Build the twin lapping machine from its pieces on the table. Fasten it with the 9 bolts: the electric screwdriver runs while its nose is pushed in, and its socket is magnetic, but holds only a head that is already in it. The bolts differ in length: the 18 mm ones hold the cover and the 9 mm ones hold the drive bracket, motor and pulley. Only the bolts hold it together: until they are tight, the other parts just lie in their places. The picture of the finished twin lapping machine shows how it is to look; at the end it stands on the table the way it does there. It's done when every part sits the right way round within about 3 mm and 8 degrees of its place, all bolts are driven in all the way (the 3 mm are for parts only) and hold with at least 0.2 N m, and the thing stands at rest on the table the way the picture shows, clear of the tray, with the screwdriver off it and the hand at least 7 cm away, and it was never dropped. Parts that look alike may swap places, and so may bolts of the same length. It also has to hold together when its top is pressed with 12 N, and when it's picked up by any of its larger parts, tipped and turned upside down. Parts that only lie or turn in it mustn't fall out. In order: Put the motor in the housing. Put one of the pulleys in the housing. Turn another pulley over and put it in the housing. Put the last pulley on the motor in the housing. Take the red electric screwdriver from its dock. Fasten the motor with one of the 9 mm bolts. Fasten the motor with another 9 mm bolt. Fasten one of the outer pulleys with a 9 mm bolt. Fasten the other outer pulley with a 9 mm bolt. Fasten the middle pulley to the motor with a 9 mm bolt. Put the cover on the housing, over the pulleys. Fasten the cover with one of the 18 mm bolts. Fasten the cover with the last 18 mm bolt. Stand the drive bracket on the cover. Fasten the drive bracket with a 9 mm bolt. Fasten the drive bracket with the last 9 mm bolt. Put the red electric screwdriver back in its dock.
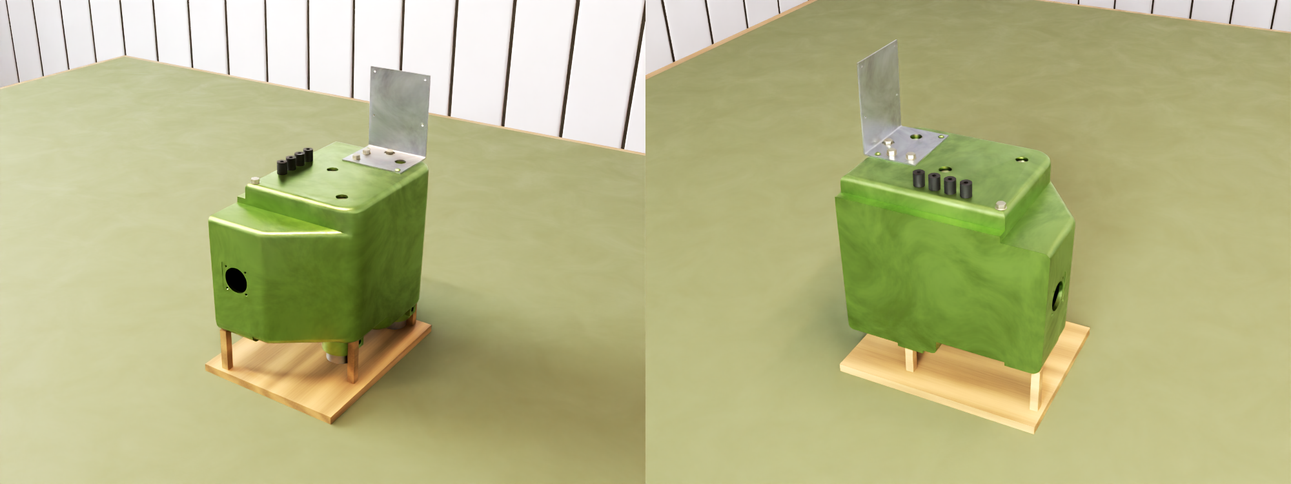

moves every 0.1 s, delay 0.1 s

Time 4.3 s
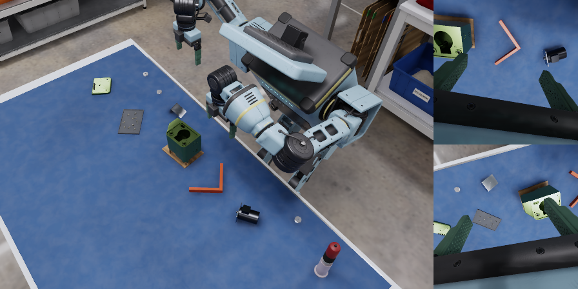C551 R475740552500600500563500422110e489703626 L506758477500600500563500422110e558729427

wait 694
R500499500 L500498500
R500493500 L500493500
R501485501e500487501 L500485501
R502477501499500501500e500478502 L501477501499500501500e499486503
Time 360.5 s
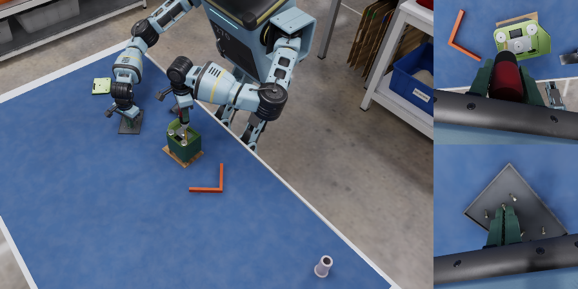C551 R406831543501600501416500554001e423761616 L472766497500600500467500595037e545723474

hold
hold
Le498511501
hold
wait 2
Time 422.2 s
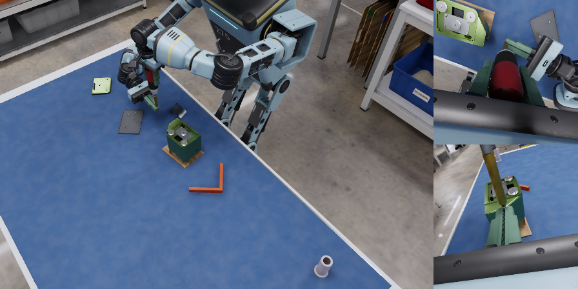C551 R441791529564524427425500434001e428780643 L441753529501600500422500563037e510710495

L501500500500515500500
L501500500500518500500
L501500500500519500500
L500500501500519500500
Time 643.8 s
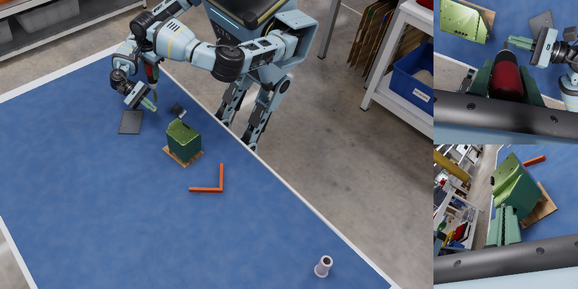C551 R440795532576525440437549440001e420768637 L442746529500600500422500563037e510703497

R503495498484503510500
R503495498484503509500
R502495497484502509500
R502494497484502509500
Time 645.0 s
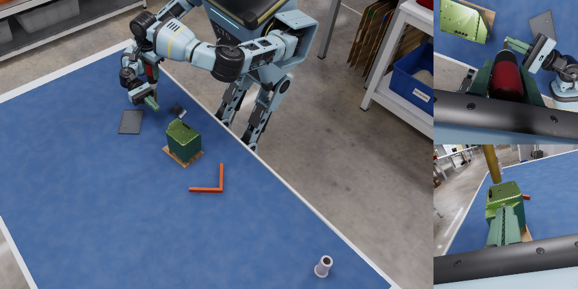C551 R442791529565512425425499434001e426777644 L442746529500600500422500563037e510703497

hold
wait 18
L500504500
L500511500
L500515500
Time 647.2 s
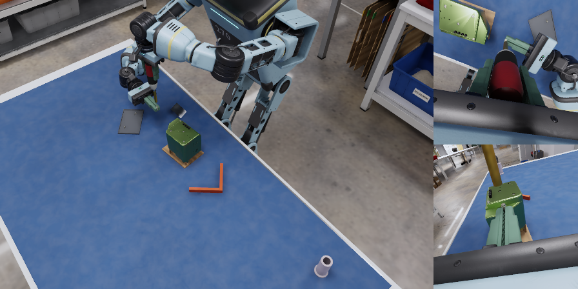C551 R442791529565512425425499434001e426776644 L442747529500600500422501563037e510703497

L500513501
L501508501
L501504501
L500501500
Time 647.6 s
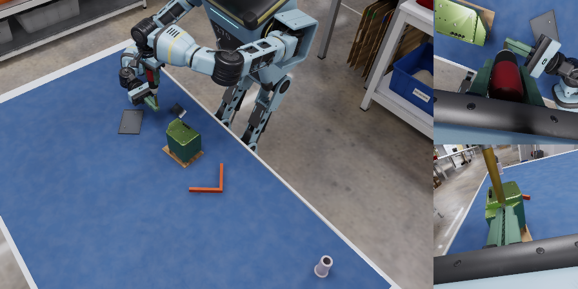C551 R442791529565512425425499434001e426777644 L442752529500600500422501563037e510706496

L500500500
L500500500
hold
hold
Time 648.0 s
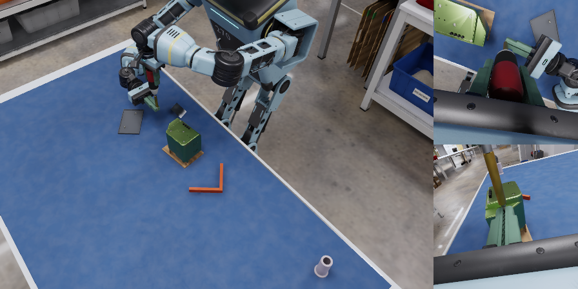C551 R442791529565512425425499434001e426777644 L442753529500600500422500563037e510707496

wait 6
L500499500500505500500
L499499501500513500500
L500500501500517500500
L500500500500518500500
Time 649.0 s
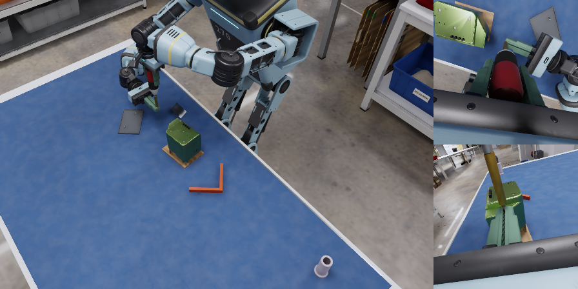C551 R442791529565512425425499434001e426777644 L441753529500600500428501569037e510707496

L501500500500519500500
L500500501500519500500
L500499501500519500500
L499499501500518500500
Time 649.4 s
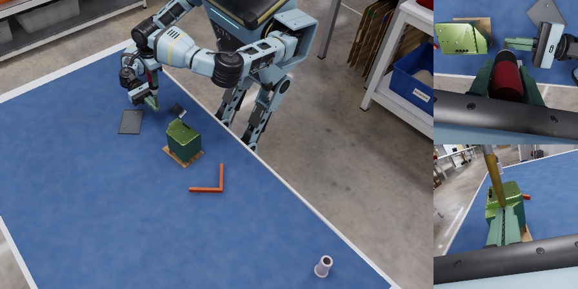C551 R442791529565512425425499434001e426777644 L441753529500600499450501587037e510708496

L499500500501518500500
L499500498501519500500
R501499500 L501500499500519500500
L502500500500518501500
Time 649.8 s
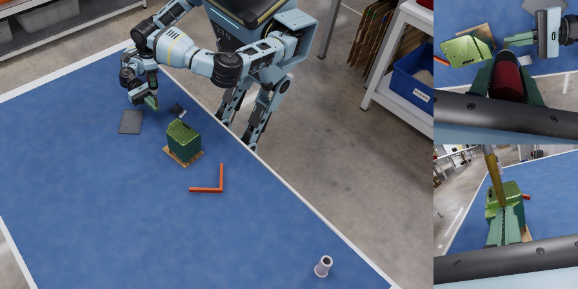C551 R442791529565513425425499434001e426777644 L441753529501600500476500597037e510709496

L501499501500518501500
L499499501500518500500
L499499501500519500500
L499500500500518500500
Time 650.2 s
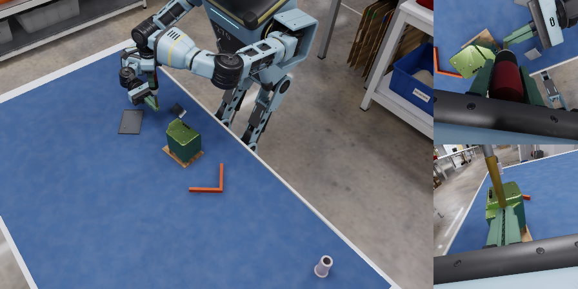C551 R442790529565512425425499434001e426776644 L441754529500600500503500600037e510709496

L500499500500503500500
L500499500500480500500
L500499500500466501500
L500499500500461501500
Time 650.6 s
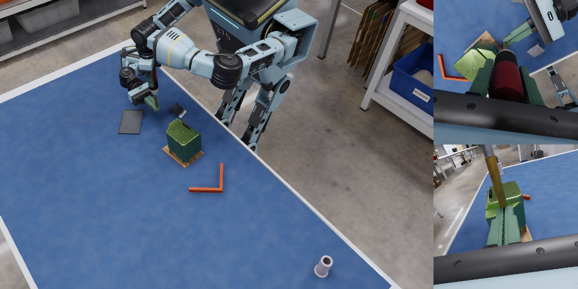C551 R442791529565512425425499434001e426777644 L441754529501600500505500600037e510710496

L500500500500460500500
L500500500499461500500
L500499500499461500500
L501499500500463501500
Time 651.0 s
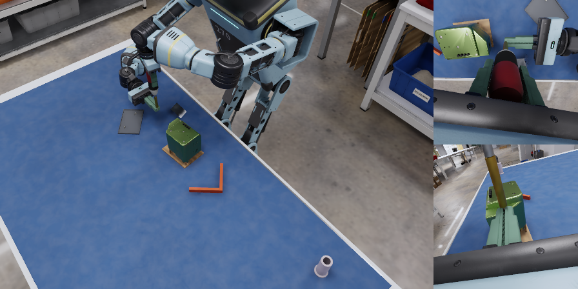C551 R442791529565512425425500434001e426777644 L441754529501600500449501586037e510709496

L501499500500476501500
hold
hold
hold
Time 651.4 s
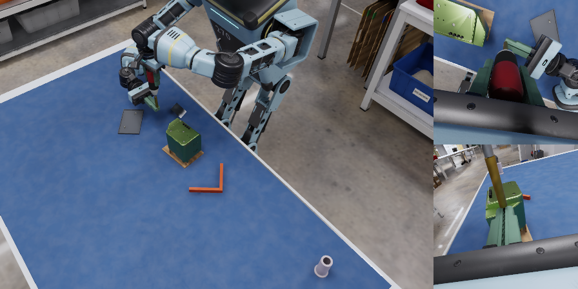C551 R442791529565512425425499434001e426776644 L442754529500600500422500563037e510708495

Le498508500
L500500500500500500500
hold
hold
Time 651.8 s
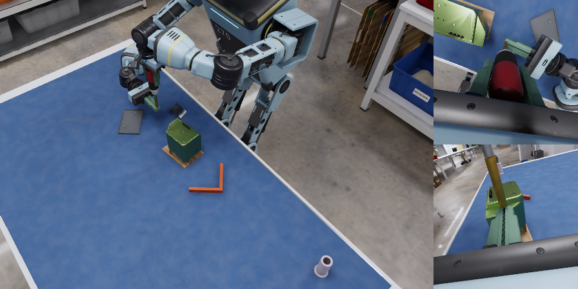C551 R442791529565513425425499434001e426776644 L442754529500600500422500563037e510710495

R500500500500500500514 L500499500
R500500500500500500512
hold
hold
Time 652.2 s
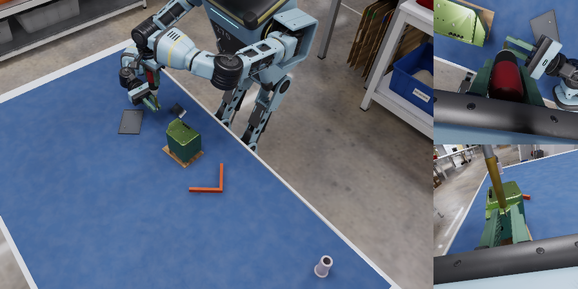C551 R442791529565513425425499434015e426776644 L441754529500600500422500563037e510710495

hold
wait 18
R499500501
R497499504 L500497500
R493499509 L501496499
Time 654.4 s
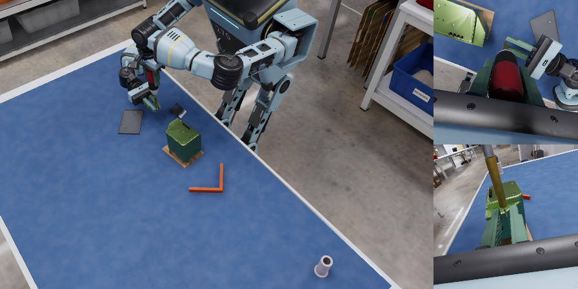C551 R441791530565513425425499434013e426776644 L441754529500600500422500563037e510710495

R488498515 L501493499
R486497517 L504493496500502500500
R487496516 L510494489500505500500
R490497512 L519497480500509500500
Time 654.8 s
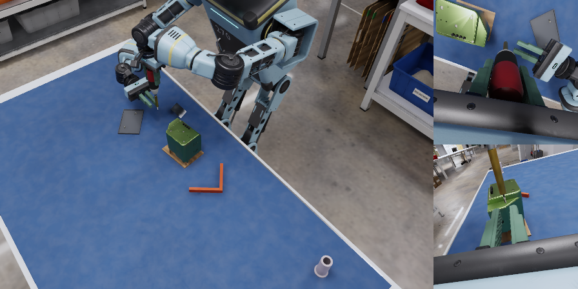C551 R436790536565513425425499434013e425775649 L443752528500600500424500565037e511709495

R495499506 L526500471500512500500
R498500502 L531502466500514500500
L532503464500516499500
L532504464500516499500
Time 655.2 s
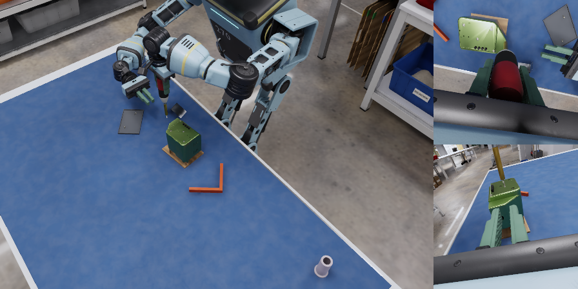C551 R434789538565513425425500434013e424775651 L454752515500600499437500578037e522711485

L532504465500516500500
L532504466500515500500
L531503468500514500500
L527503473500512500500
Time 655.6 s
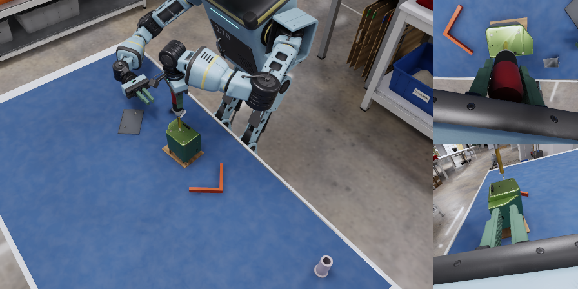C551 R434789538565513425425499434013e424775651 L468755500500600500457500590037e538714476

L519501481500509500500
L511500489500505499500
L505499496
hold
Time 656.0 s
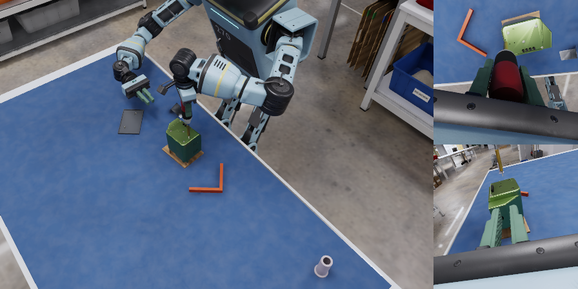C551 R434789538565513425425499434013e424775651 L475756493500600500467500595037e548716473

hold
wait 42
L500500500
L500501499
L499502499
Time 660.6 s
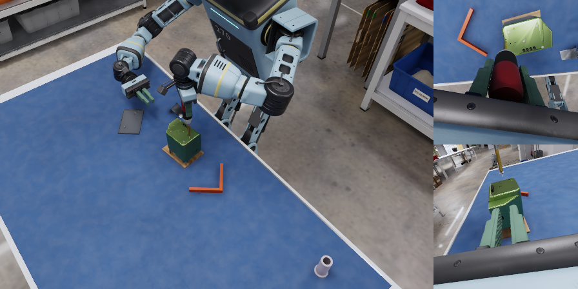C551 R434789538565513425425499434013e424775651 L475756493500600500467500594037e548716473

L499503500
L499504500
L500504500
L500503500
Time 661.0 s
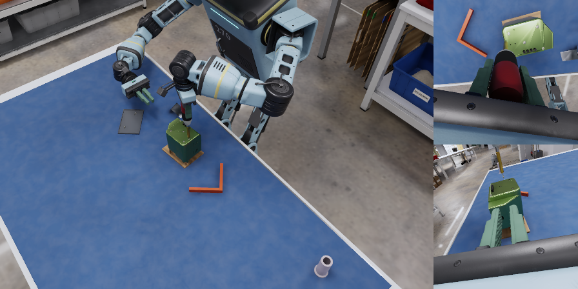C551 R434789538565513425425499434013e424775651 L475757493500600500467500594037e548717473

L500503501
L500504501
L500504500
L500504500
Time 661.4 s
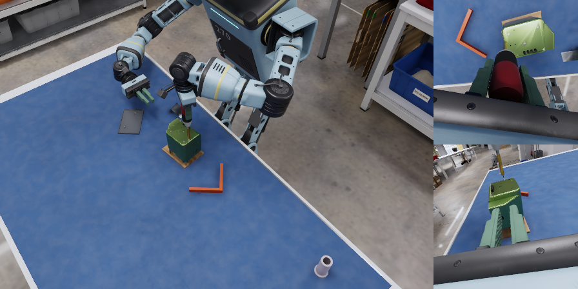C551 R434789538565513425425499434013e424775651 L475760493500600500467501594037e548718473

L500503500e502498500
L500503500
L500502500
L500503500
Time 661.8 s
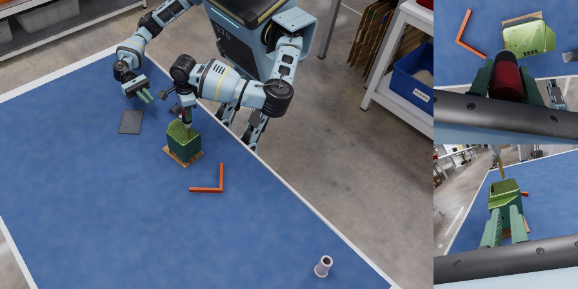C551 R434789538565513425425499434013e424774651 L475761493500600500467500594037e549718473

L500499500
hold
hold
hold
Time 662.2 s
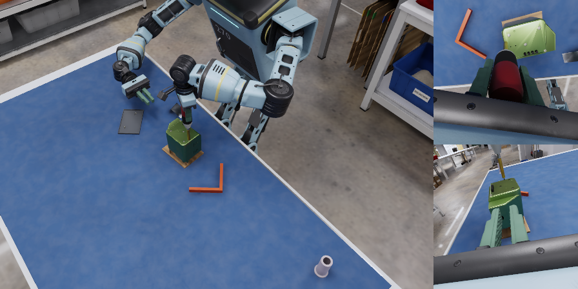C551 R434789538565512425425500434013e424774651 L475762493500600500467500594037e548718473

hold
hold
hold
hold
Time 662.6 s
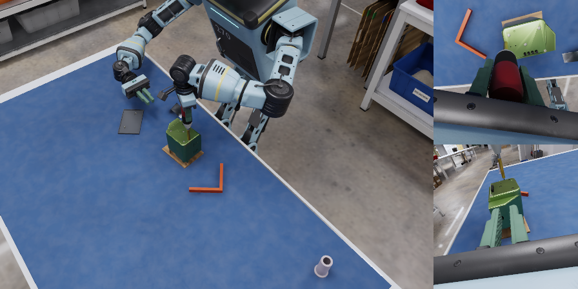C551 R434789538565513425425499434013e424774651 L475762493500600500467500594037e548718473

L500501500
L500504500
L500505500
L500505500
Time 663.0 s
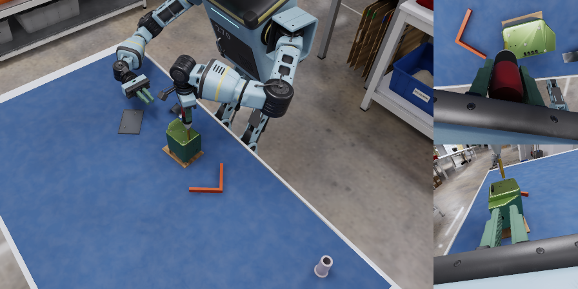C551 R434789538565513425425499434013e424774651 L475762493500600500467501594037e548718473

L500505500
L500506500
hold
L500505500
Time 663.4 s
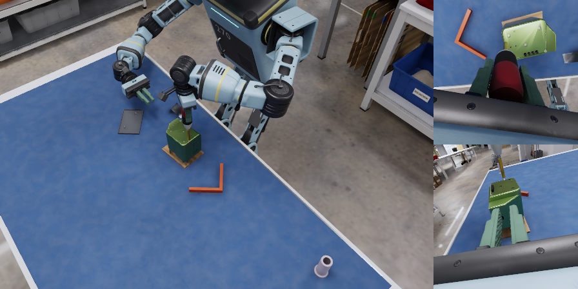C551 R434789538565513425425499434013e424774651 L475763493500600499467501594037e548718472

L500506500
hold
L500507500
L500506499500500500490
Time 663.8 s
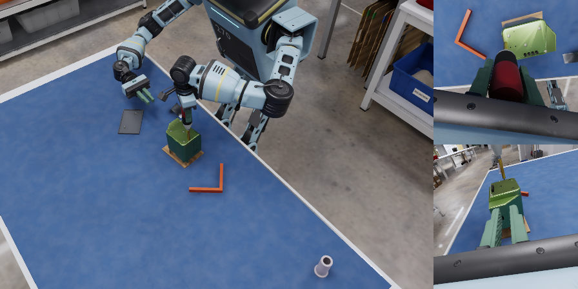C551 R434789538565512425425499434013e424774651 L475763493500600499467501594036e549719472

L500506500500501500490
L500506499500501500490
L500506499500500500490
hold
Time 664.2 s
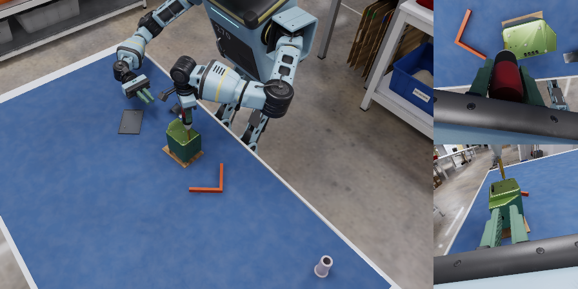C551 R434789538565512425425499434013e424774651 L475763493500600499468501595037e549719472

hold
L500506500
L500507500
hold
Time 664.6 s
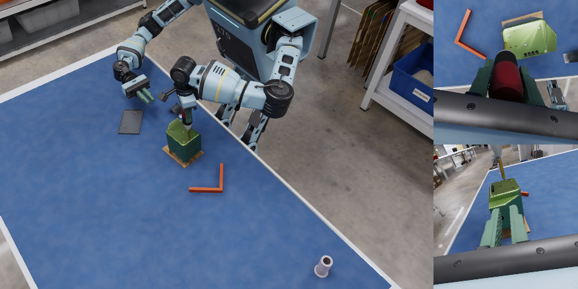C551 R434789538565512425425499434013e424774651 L475763493500600499467501595037e549719472

hold
hold
hold
hold
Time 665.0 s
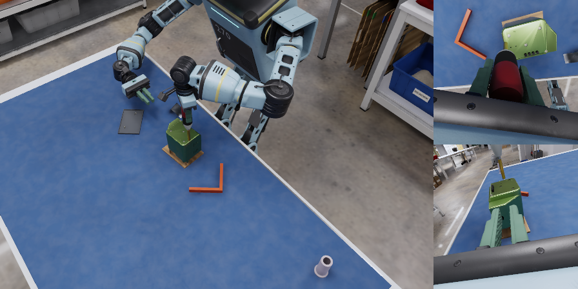C551 R434789538565513425425499434013e424774651 L475763493500600499467501595037e549719472

L500507499
hold
hold
hold
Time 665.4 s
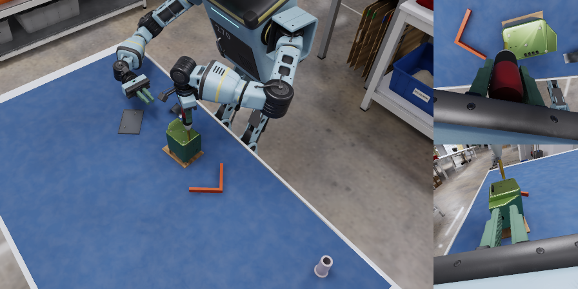C551 R434789538565512425425499434013e424774651 L475763493500600499467501595037e549719472

hold
hold
hold
hold
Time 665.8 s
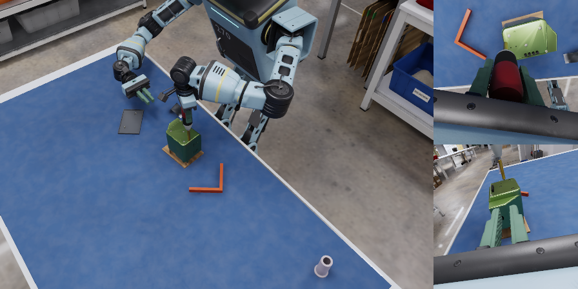C551 R434789538565512425425499434013e424774651 L475764493500600499467501595037e549719472

L499507499
hold
hold
L500507500
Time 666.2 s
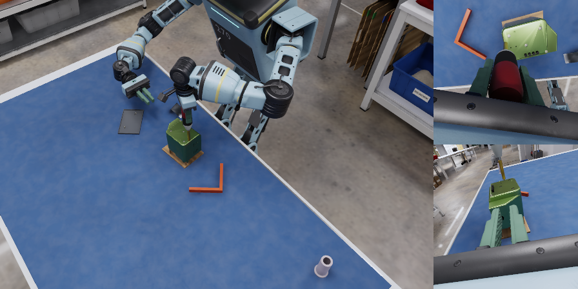C551 R434789538565512425425499434013e424774651 L475764493501600499467501595037e548719472

hold
hold
hold
hold
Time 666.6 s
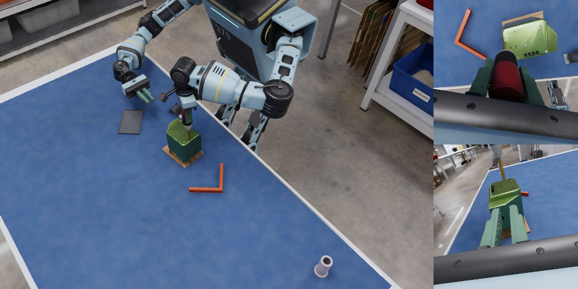C551 R434789538565513425425499434013e424774651 L475764493500600499467501595037e549719472

hold
L500507499
hold
hold
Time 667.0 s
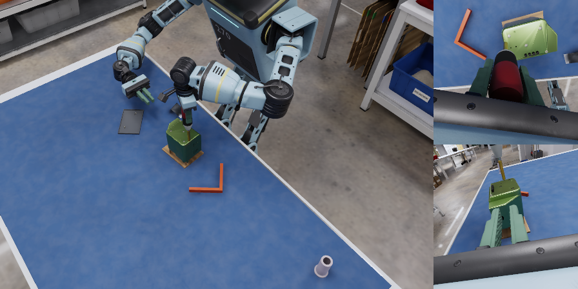C551 R434789538565512425425499434013e424774651 L475764493500600499467501595037e549719472

hold
hold
hold
L500507499
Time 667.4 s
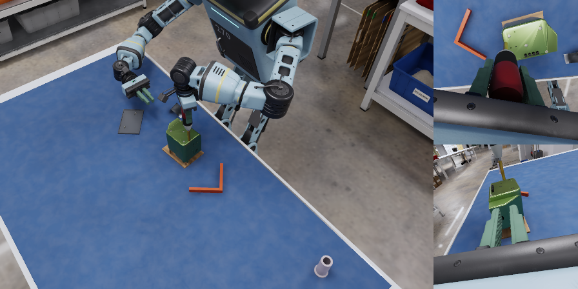C551 R434789538565512425425499434013e424774651 L475764493500600499467501595037e549719472

hold
hold
hold
hold
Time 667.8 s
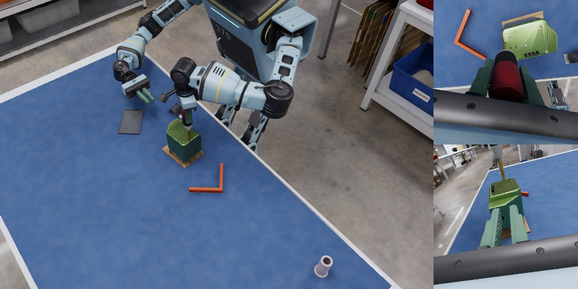C551 R434789538565512425425499434013e424774651 L475764493500600499467501595037e549719472

hold
hold
Le491556505
L499506500
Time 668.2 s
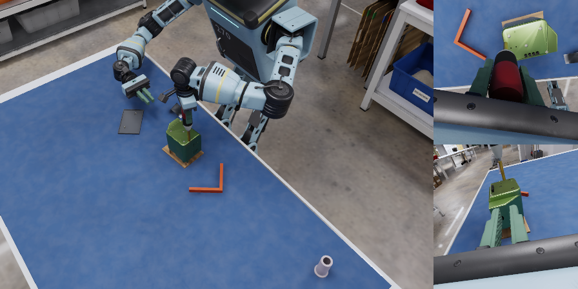C551 R434789538565512425425499434013e424774651 L475764493500600499467501594037e549719472

L500507499
L500507498
hold
hold
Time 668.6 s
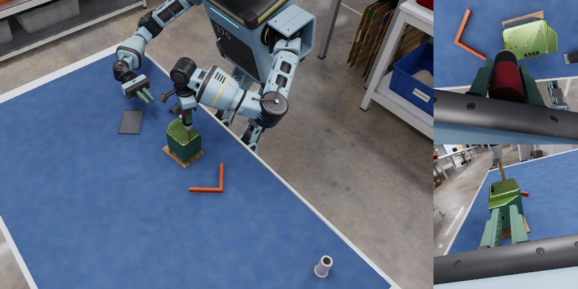C551 R434789538565513425425499434013e424774651 L475764493500600499467501595037e546733474

hold
hold
hold
hold
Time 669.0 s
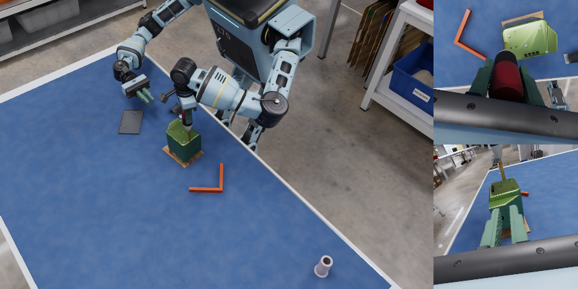C551 R434789538565512425425499434013e424774651 L475764493500600499467501595037e546733474

L499506500
hold
hold
hold
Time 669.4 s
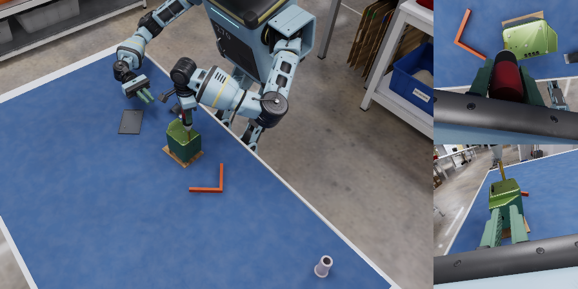C551 R434789538565512425425499434013e424774651 L475764493500600499467501595037e546733474

hold
hold
hold
L500504500
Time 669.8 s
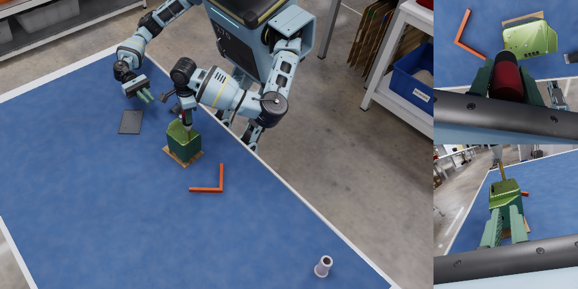C551 R434789538565512425425499434013e424774651 L475764493500600499467501595037e546733474

L500501500
L500497500e502494499
L500493500
L500488500e502485498
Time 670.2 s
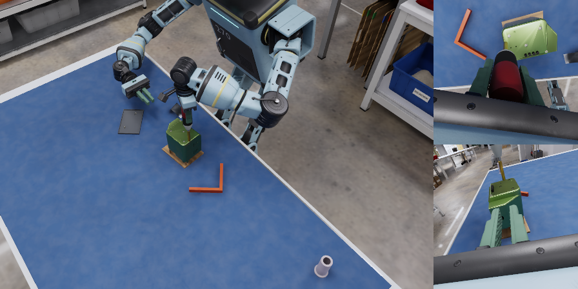C551 R434789538565513425425499434013e424774651 L475763493500600499467501595037e546732474

L500481500e501478498
L500485500
L500494500
hold
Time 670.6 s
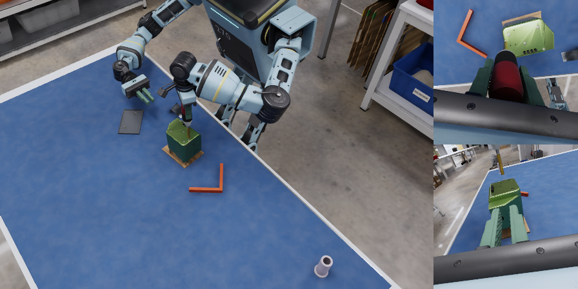C551 R434789538565512425425499434013e424774651 L475758493500600499467501595037e546725473

hold
hold
hold
hold
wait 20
